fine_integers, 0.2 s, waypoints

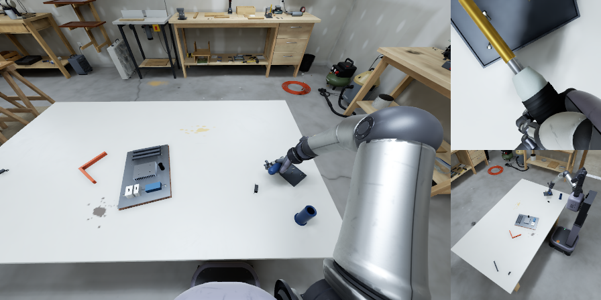R 529 -188 853, 50 76 -41, -50 -12 -85, 0, tips 14 56 98, 18 61 105, 4 32 102, -10 44 100. Base. Head 0 50. Camera 129 -2 1407, 65 0 -76, 0 -100 0
52870,-18773,85284,-17756,9044,-1432,0,1426,5566,9801,1755,6065,10459,420,3209,10168,-1007,4384,10028,0,0,0,-10,8655

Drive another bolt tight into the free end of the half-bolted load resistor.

52414,-18330,82992,-18623,7713,-1368,0,1534,6858,9005,1674,5252,10276,418,2884,9986,-1004,4289,10020,-6,9,0,-4,8655
